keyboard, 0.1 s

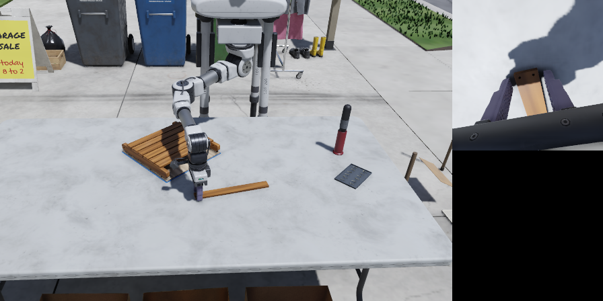R -84 949 1165, 0 100 0, -28 0 96, 46. Base. Camera 1727, 1 54 84, 100 -2 0

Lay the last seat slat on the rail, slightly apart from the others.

> d18 w6
